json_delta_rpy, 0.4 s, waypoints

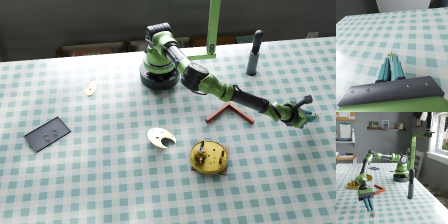R 311 539 788, -26 80 -54, 95 31 0, 12. Camera 1229 -98 1974, -64 7 -76, 11 99 0

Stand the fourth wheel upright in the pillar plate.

{"arm": {"position": {"x": -4.1, "y": 15.0, "z": -11.1}, "rotation": {"roll": 0.0, "pitch": -0.1, "yaw": -0.2}}}
